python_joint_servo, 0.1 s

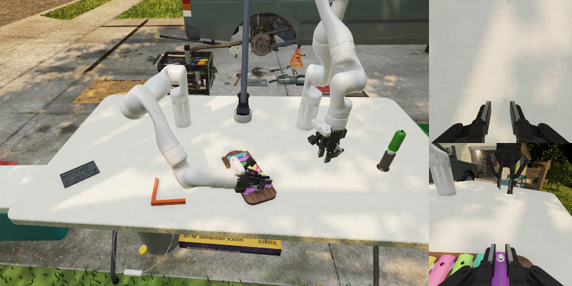R joints -5 80 -40 73 -34 54 132, 510 85 49, -35 87 -35, 91 40 8, 15. L joints 23 26 29 120 -20 39 -95, 420 320 111, 0 0 -100, -91 -41 0, 30. Camera 1209 -29 790, -78 -9 -62, -9 100 -3
right.servo_j([-0.082, 1.394, -0.702, 1.278, -0.598, 0.950, 2.308])
right.gripper.move(0.015)
left.servo_j([0.408, 0.445, 0.515, 2.093, -0.349, 0.684, -1.650])
left.gripper.move(0.030)

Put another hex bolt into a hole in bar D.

right.servo_j([-0.102, 1.311, -0.699, 1.361, -0.604, 0.888, 2.288])
